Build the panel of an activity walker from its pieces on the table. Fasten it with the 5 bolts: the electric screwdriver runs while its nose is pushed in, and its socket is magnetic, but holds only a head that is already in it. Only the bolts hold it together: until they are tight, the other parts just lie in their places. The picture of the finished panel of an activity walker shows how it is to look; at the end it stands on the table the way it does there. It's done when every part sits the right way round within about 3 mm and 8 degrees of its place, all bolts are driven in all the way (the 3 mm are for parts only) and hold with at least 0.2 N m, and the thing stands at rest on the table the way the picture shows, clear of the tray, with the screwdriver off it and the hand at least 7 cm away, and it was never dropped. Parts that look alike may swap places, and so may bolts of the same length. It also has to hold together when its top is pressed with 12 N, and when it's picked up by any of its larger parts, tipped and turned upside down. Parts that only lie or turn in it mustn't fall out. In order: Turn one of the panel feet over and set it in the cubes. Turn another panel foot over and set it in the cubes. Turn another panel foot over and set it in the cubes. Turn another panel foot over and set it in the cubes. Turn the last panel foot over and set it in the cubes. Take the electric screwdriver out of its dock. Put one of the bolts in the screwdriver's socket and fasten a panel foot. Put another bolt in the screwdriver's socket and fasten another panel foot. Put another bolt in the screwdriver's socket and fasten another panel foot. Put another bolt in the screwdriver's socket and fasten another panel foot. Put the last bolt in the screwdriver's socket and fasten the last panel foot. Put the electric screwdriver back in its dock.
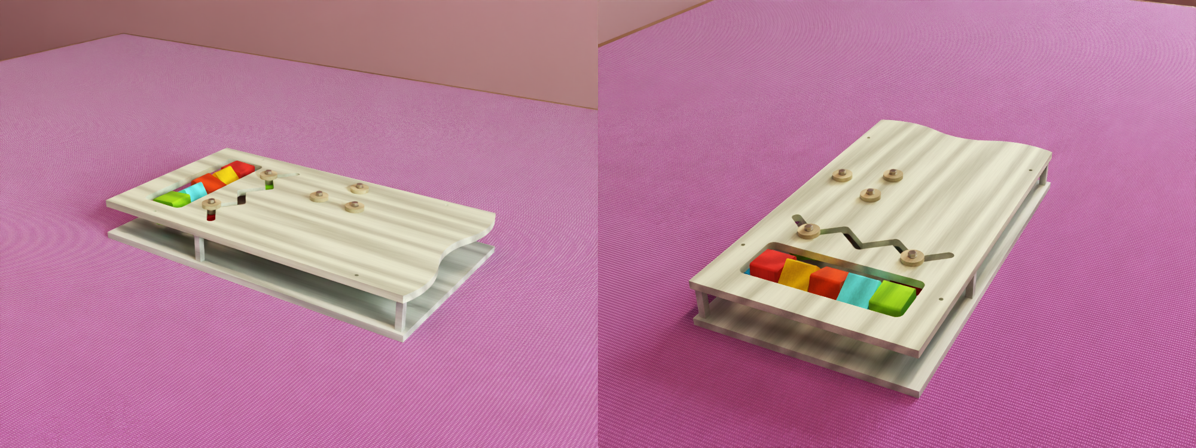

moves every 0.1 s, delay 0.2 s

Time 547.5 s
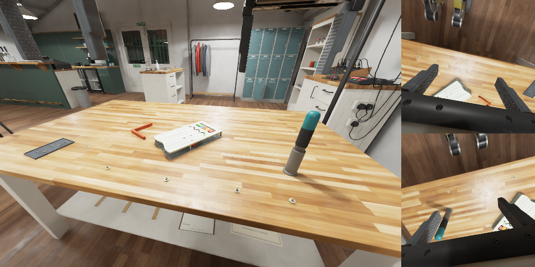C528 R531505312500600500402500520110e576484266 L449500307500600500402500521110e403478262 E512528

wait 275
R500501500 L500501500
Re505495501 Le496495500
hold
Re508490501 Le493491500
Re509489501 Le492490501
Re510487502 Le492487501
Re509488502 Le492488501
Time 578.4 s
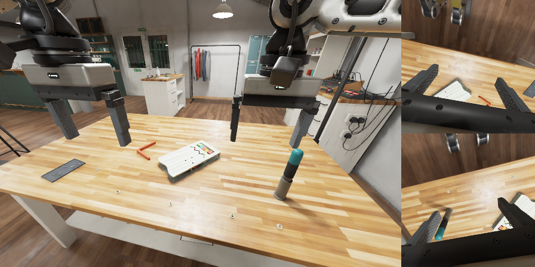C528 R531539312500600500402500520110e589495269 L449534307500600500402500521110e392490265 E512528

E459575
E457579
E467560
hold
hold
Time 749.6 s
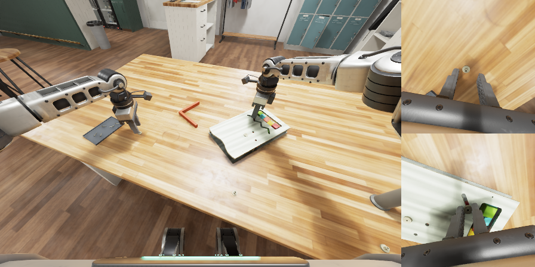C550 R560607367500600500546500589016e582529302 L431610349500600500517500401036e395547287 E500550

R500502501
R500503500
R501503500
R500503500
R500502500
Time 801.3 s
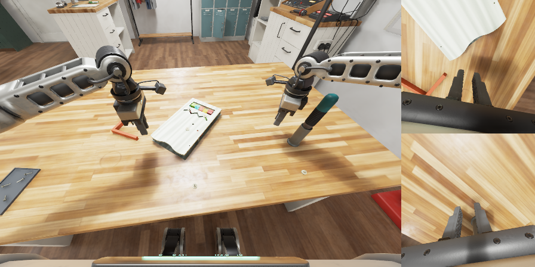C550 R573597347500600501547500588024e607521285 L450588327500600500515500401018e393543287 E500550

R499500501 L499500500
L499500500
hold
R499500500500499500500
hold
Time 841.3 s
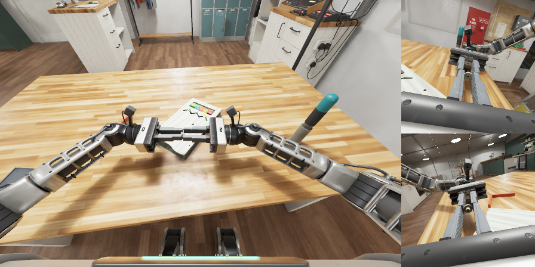C550 R484585321400500501501500600018e593579272 L484585321600500500500500400016e393578259 E500550

R509499500 L493500500
R518499500 L488501503500500503500
R531500499500499499500 L487503507499500509500
R542502498500500496505 L492506513498499518500
R548504496499501491500 L504510521498498528500
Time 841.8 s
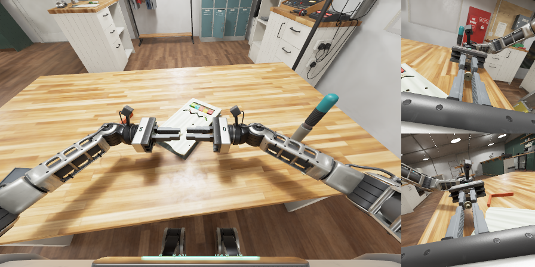C550 R490584321400500501501500600018e598577269 L481585322600503500500499400016e391575259 E500550

R551507494499501486500 L512512528497497535500
R553509493498501479500 L515514530497496538500
R553511492498502475500 L514514530497496539500
R553511491498502473500 L511512531497496539500
R554511490497502472504 L509510531497496539500
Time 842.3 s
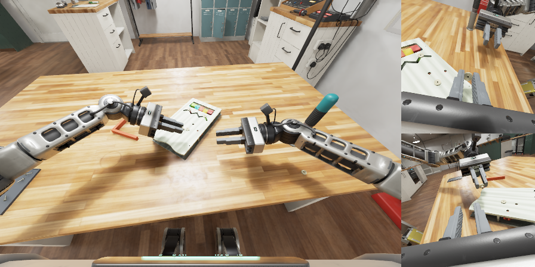C550 R514587318402521502503501600023e613564262 L484591332586550502505496400016e391563275 E500550

R555510489497502472500 L508510529497496539500
R556509489497502472506 L507509527498496538500
R557509488497502472500 L507509525498497536500
R557509488498502472503 L506510521498497530500
R556508488498502472500 L504513513498498520500
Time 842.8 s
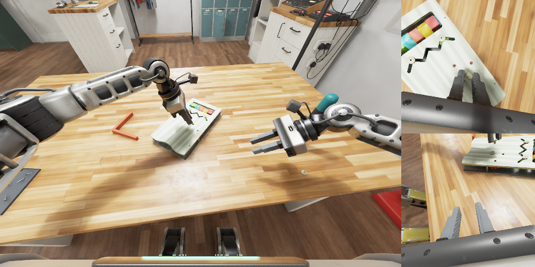C550 R546593312429570504509503600029e626540250 L489597350526597502515498401016e424544304 E500550

R556507488497502472500 L502516507499499510500
R556506487497502472500 L501517502
R555508488497502473504 L501513500
R551512489498502475500 L500507499500500500500
R541517492498501479500
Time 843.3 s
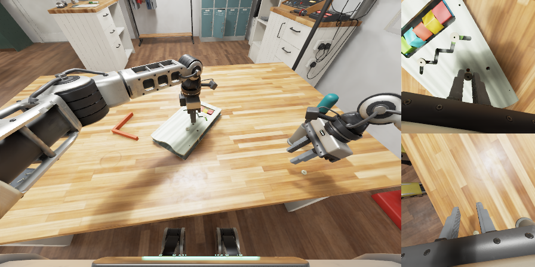C550 R574597306468595503514502599032e628533243 L491603355500600500518500402016e438542306 E500550

R527522495498501486500
R514525499499500493500 L501500500
R505522500
R500514501
R499507500 L500500500
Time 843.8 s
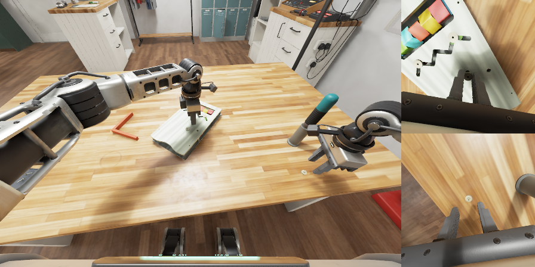C550 R593608302500600500517500599036e628534242 L491605355500600500518500402016e438543306 E500550

hold
hold
hold
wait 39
L500500500502500500500
L500502502507500501500
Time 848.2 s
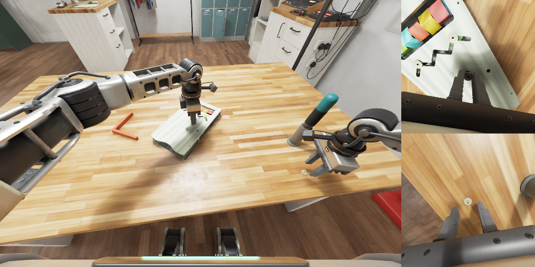C550 R593610303500600500517500599036e628535242 L491605355500600500518500402016e438543306 E500550

L499503502511500502500
L500503501511500502500
L501503499509500502500
L501503499
hold
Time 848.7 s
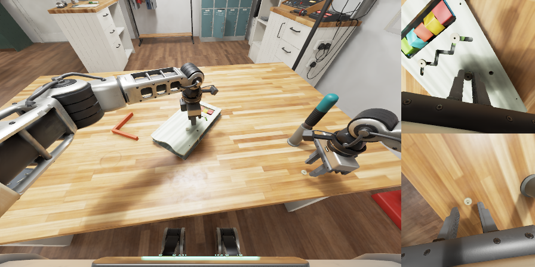C550 R593610303500600500517500599036e628535242 L491606355498599513517513402016e434543306 E500550

L500501499
hold
L499501499
hold
L499501499499500499500
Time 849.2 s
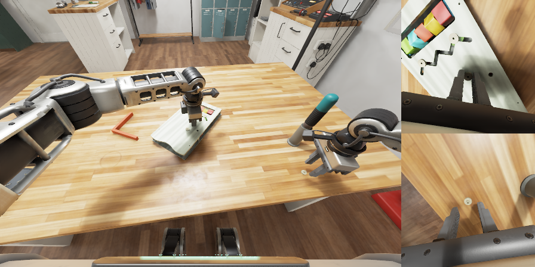C550 R593610303500600500517500599036e628535242 L491607355496598517517517403016e433544306 E500550

L500501499497500499500
L500502500494500499500
L501503500491500499500
L500503500489500498500
L500502500491500498500
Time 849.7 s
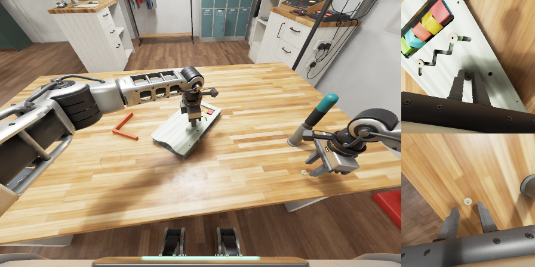C550 R593610303500600500517500599036e628535242 L491608355498599512518513402016e434544306 E500550

L501503500495500499500
L501503499
hold
hold
hold
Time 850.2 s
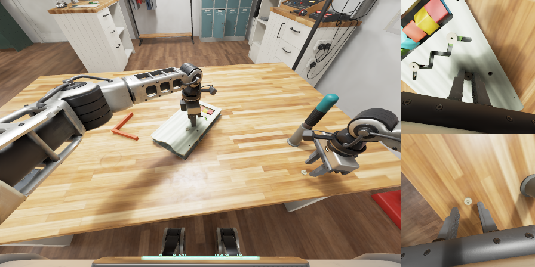C550 R593610303500600500517500599036e628535242 L491608355500600500518500402016e438545306 E500550

hold
hold
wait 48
R500500500500501500489 L500502499500500500515
R500504500 L500502499500500500508
R499508500500500500494
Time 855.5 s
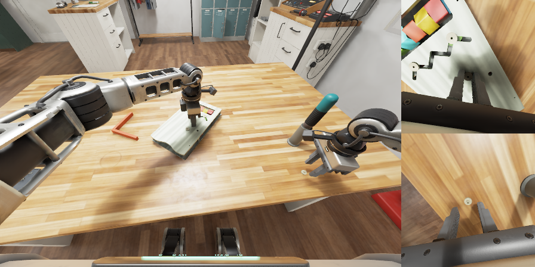C550 R593610303500600500517500599033e628535242 L491608355500600500518500402016e438545306 E500550

R499511500 L500496501
R499512500500500500497 L500490501
R499511500 L500482502
R499508500 L500476502
R499505499 L500477502
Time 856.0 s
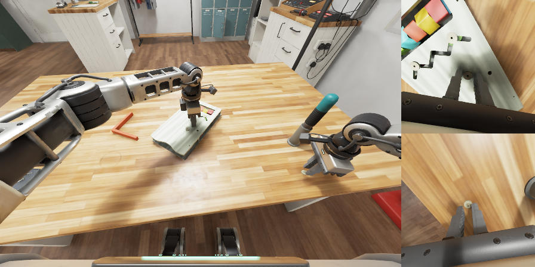C550 R592615303500600500518500598015e627537244 L491606355500600500518500402024e438543306 E500550

R499503499 L499484500
L499492500
R500500501500500500503 L500497500
hold
R500500500500500500482
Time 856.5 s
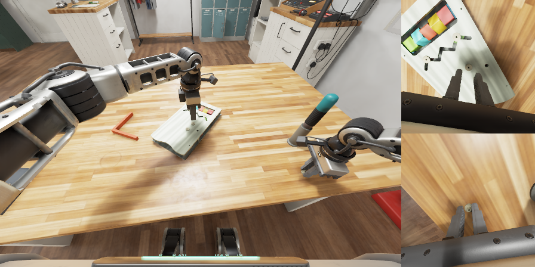C550 R592617302500600500518500598015e627537244 L490598355500600500518500402024e437539307 E500550

hold
hold
hold
hold
hold
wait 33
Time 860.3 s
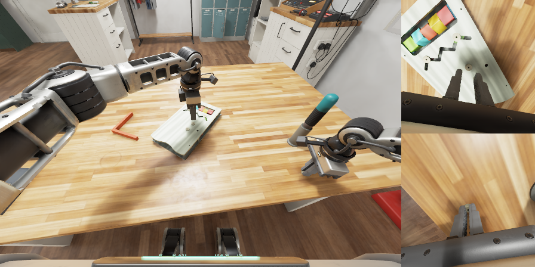C550 R592617302500600500518500598007e627537244 L491597355500600500518500402024e437539307 E500550

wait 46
R500496501 L501500498500501498500
R500491501 L502500495500501496504
R499479501 L504499491501501492500
R498468500500500501500 L507498486501501486500
R488463502501499506500 L509498480501501480500
R475465503501498514500 L511497475502502476500
R461474504501498521500 L511495472502502474500
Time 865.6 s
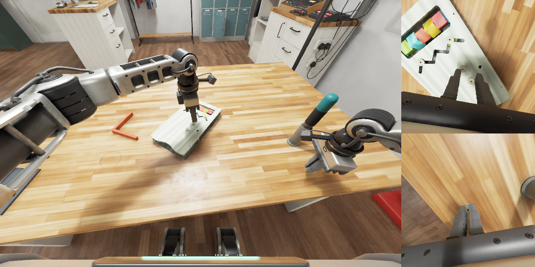C550 R591606303498600501517500598007e628533242 L493597351516599501516499401028e425543304 E500550

R450484505502498528500 L511494471502503472500
R445490504503497531500 L511493471502503472500
R444492504503497532500 L511491471502502472504
R444492504503498532500 L511490470502503472500
R445491504503498532500e498510511 L510491470502503472500
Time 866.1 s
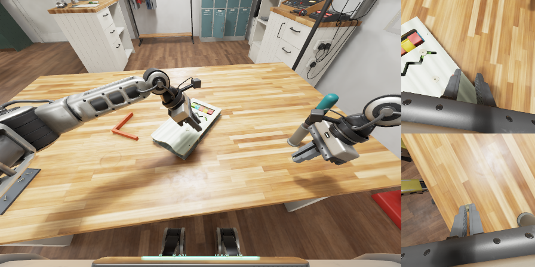C550 R570596305460592503513502599007e628533241 L498594337557582503511496401028e408553294 E500550

R446490504503497532500 L510492470502503472500
R446489505503497532500 L510492470502502472500
R447490505502498532500 L509492471502502472500
R448489505503498532500 L508491473502503473500
R452489504503498530500 L506492477502502476500
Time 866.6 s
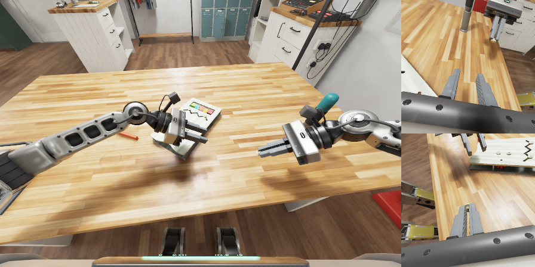C550 R538590307413549503505503600007e625543250 L504588319592539502504497400032e396571272 E500550

R457490503502498527500 L505493480502502480500
R467492501502499521500 L504495485502501485500
R479495501501499513500 L502498491501501490500
R490498501501500507500 L501499496500501495500
hold
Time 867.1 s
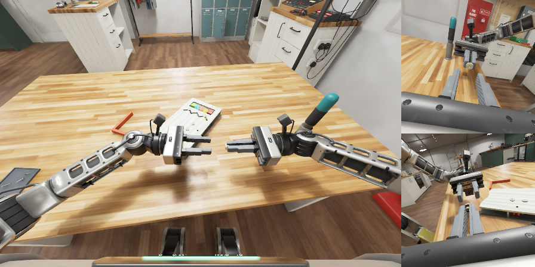C550 R517585309400506501501500600007e618560256 L507585309600505500501500400032e399583260 E500550

R500500499500500500500
L501500500500500500500
R500500500
hold
hold
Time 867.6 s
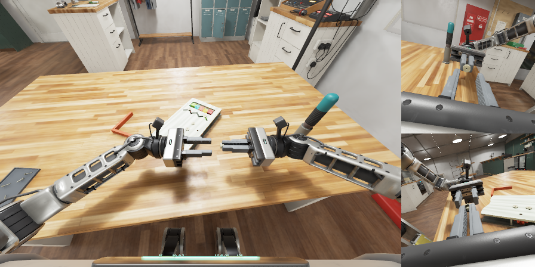C550 R515584309400500501501500600007e616563257 L507584308600500500500500400032e400585258 E500550

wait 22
L501500500500500500503
L505500501
L509500502500500500493
L512500502
L512500502
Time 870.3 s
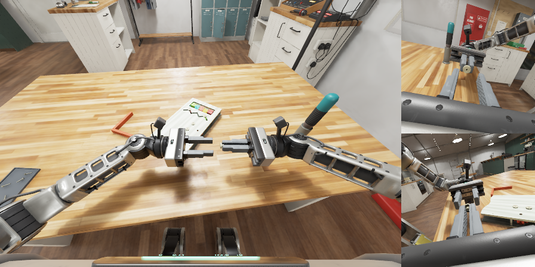C550 R514584309400500501501500600007e616563257 L509584309600500500500500400027e402585259 E500550

L511500501
L508500500500500500496
L505500499
L502500500
hold
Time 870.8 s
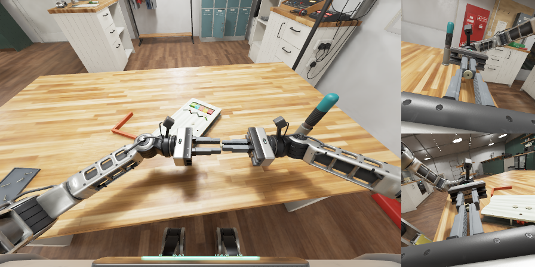C550 R514584309400500501501500600007e616563257 L514585309600500500500500400023e405586262 E500550

hold
L500500500500500500477
hold
hold
hold
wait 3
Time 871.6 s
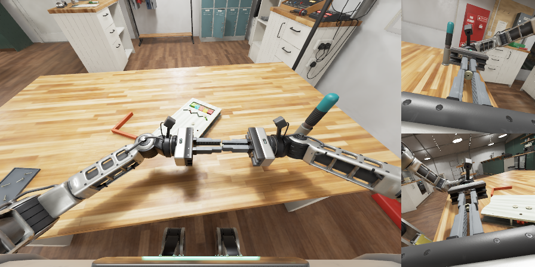C550 R514584309400500501501500600007e616563257 L514585309600500500500500400016e405586262 E500550

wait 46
R500500500500500500514
R500500500500500500511
hold
hold
R501500500 L499499500
R506501499 L494499501
R513501499 L488499502500500501500
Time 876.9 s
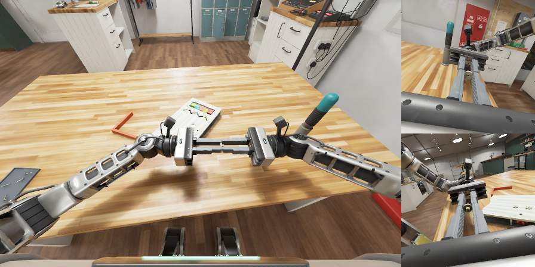C550 R515584309400500501501500600018e616563257 L514585309600500500500500400016e405586262 E500550

R522498499 L483501506499500507500
R529494500 L481504512499499515500
R531483500 L486509520498498525500
R529472500 L492513527497497533500
R520460501e512471493 L492514531497497537500
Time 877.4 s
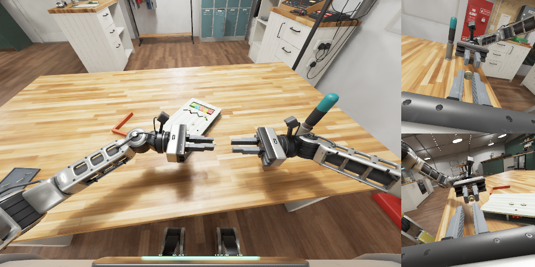C550 R525583309400500501501500600018e621557252 L507586313599516500501498400016e397576268 E500550

R511452503 L490514532497496539500
R504448502 L489513532497496539500
R501448501 L488512532497495539500
R499450503499500497500 L487511532497496539500
R498455506497501492500 L487510531497496538500
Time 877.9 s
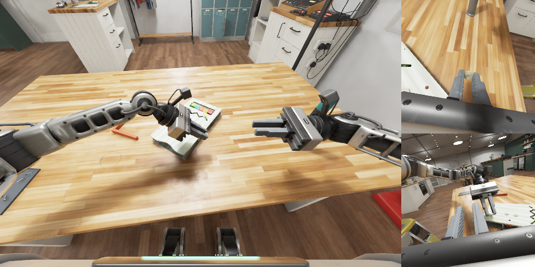C550 R533562309400500501501500600018e625546249 L503593327571570503508496400016e402557289 E500550

R496469515493502483500 L489509528497497536500
R495485523490504474500 L491509524497497533500
R498497528488505468500 L494512517498498523500
R503504529487506466505 L497516509499499513500
R513507529488508465500e483481541 L499517503
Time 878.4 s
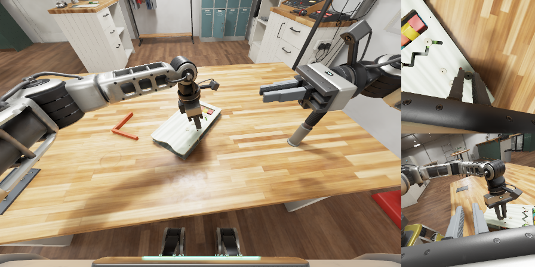C550 R531542316405530503506509599018e623538259 L496598344507600500517499401016e432541306 E500550

R525507527489509466509 L501515500
R540507521491509469500 L501508499
R550508514494509473508 L501503499
R554508510496508477500
R554507510496507480507
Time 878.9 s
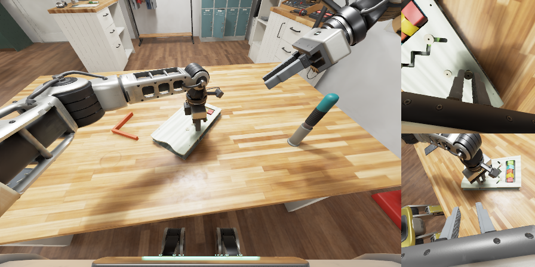C550 R544546330439579503529519594039e617529274 L495605345500600500518500402016e435543306 E500550

R554505509497507481500
R555504508497506482508
R556504507497506482500
R554505507497506482507e500491498
R550505506498506483500 Le501497501
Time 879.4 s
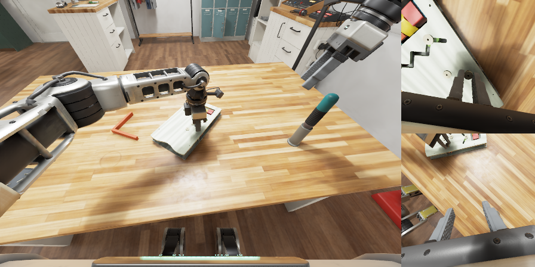C550 R573548335472596503547511588053e617525273 L495605345500600500517500402016e435543306 E500550

R545504504498505484500
R533503502498504489500
R519504502499502493500
R508502501
R502501500500500499505
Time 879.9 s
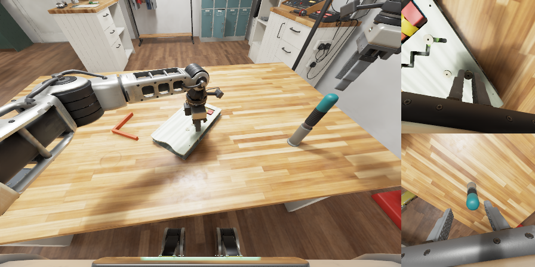C550 R596550337498600500557501582060e617521273 L495605345500600500517500402016e435542306 E500550

hold
hold
R500501500500500500497
hold
R500500500
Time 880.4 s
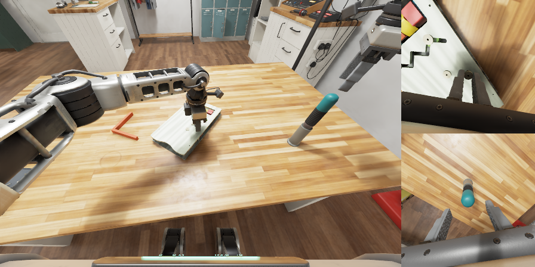C550 R597551337500600500557500582065e617521272 L495605345500600500517500402016e435542306 E500550

hold
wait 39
L500501500502500501500
L500502501507500502500
L499502501511500502500
L499502501511500502500
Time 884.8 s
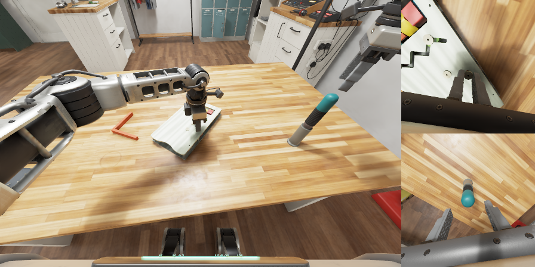C550 R597551337500600500557500582062e617521272 L495605345500600501517501402016e435542306 E500550

L501503500509500501500
L501503500
L500502499
L500501499
L500501499
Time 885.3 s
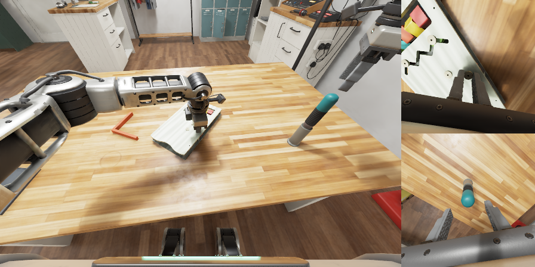C550 R597551337500600500557500582062e617521273 L496607346497598517517517403016e433542306 E500550

L499501499
hold
L499501500499500500500
L500501500497500500500
L501501500494500499500
L501501501491500498500
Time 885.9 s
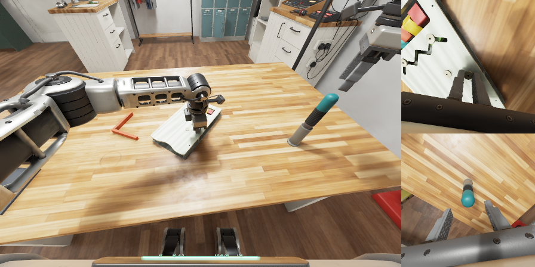C550 R597551337500600500557500582062e617521273 L495607345497599516517517403016e432542306 E500550

L501502501490500498500
L501502501491500499500
L500502501495500499500
L500502500
hold
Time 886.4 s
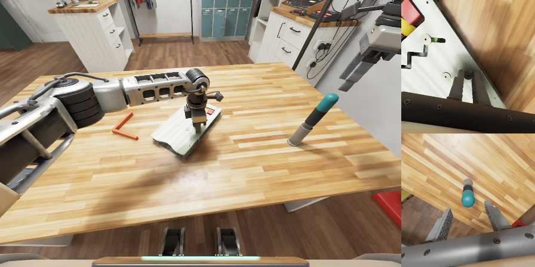C550 R597551337500600501557500582062e617521273 L495608345499600501518501402016e436543306 E500550

hold
hold
hold
hold
hold
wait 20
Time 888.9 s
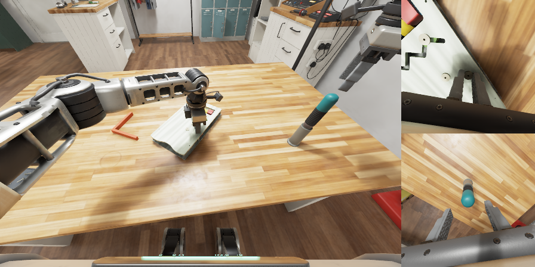C550 R597551337500600500557500582062e617521273 L495608345500600500518500402016e436544306 E500550

hold
hold
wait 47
R500500500500500500497 L500500500500500500515
R501504501500500500507 L500500500500500500508
R501508501500500500493
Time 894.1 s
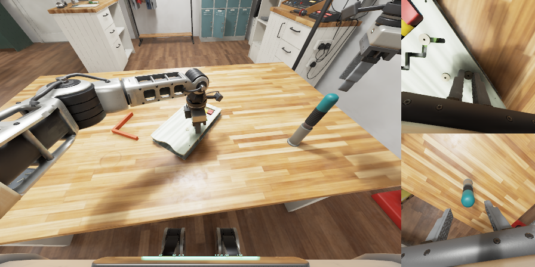C550 R597551337500600500557500582059e617521273 L495608345500600500518500402027e436544306 E500550

R501516500 L500497500
R501524498 L500491500
R501529498499500500497 L499483500
R500529499500500500495 L499477499
R499528500 L500477499
